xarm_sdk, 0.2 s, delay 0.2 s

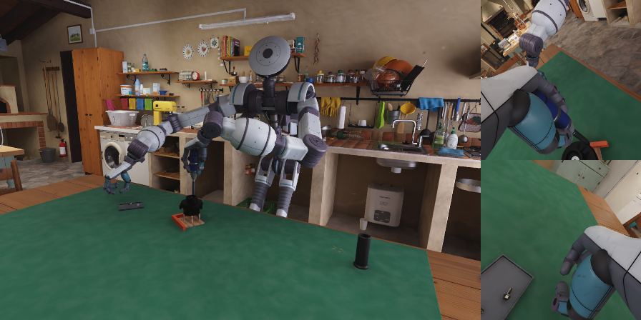R 775 -529 49, 0 -1 -100, 86 -50 0, 4, tips 24 40 133, 27 76 135, 8 54 93. L 709 -86 227, -1 -9 -100, 17 98 -9, 26, tips 23 -34 153, 34 -81 154, 9 -81 154. Base. Camera 1669 665 531, -86 -46 -21, -48 88 2
right.set_servo_cartesian([774.5, -529.1, 49.0, 179.9, 0.4, 59.8])
right.set_gripper_position(31)
right.move_thumb(23.8, 40.3, 132.9)
right.move_index(26.6, 76.0, 135.2)
right.move_middle(8.1, 53.9, 93.0)
left.set_servo_cartesian([708.6, -85.5, 227.3, -174.7, 0.3, 170.0])
left.set_gripper_position(189)
left.move_thumb(22.7, -33.9, 153.1)
left.move_index(33.8, -80.7, 154.4)
left.move_middle(8.8, -80.8, 153.9)
base.move(0.0, 0.0, 0.0)

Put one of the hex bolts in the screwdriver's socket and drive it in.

right.set_servo_cartesian([775.3, -530.0, 47.7, 180.0, 0.3, 59.8])
right.set_gripper_position(27)
right.move_thumb(23.9, 40.3, 132.9)
right.move_index(26.3, 76.3, 135.1)
right.move_middle(8.0, 54.0, 92.3)
left.set_servo_cartesian([719.8, -105.0, 224.2, -181.0, -4.8, 169.8])
left.set_gripper_position(79)
left.move_thumb(20.9, -60.6, 144.3)
left.move_index(32.1, -67.5, 150.4)
left.move_middle(8.8, -67.1, 148.5)
base.move(0.0, -0.1, 0.0)
